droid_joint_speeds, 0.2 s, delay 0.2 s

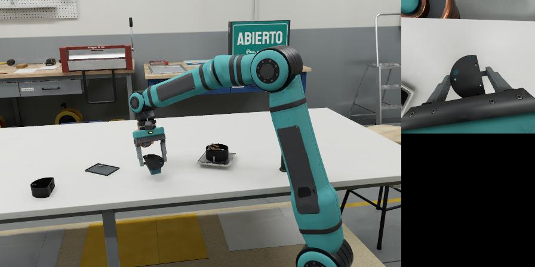R joints -46 13 98 9 84 27, 489 487 73, -30 -9 -95, -29 96 0, 80. Camera -814 509 607, 94 -15 -32, -16 -99 -2

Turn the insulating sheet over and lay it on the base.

[-0.12, -0.16, 0.17, -0.33, -0.48, 0.70, 0.37]
